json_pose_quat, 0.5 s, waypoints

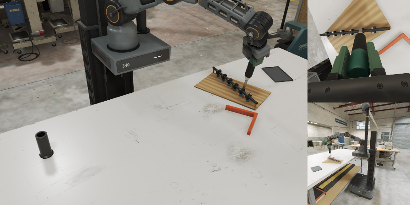R 578 320 227, -27 42 -87, 93 -11 -34, 30. Base. Camera 1267 -544 732, -71 42 -57, 51 86 -1
{"arm": {"position": [0.578, 0.320, 0.227], "rotation": [0.255, -0.743, -0.618, -0.032], "gripper": 0.030}, "base": [0.000, 0.000, 0.000]}

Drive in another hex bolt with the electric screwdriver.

{"arm": {"position": [0.572, 0.330, 0.247], "rotation": [0.193, -0.751, -0.630, -0.049], "gripper": 0.000}}
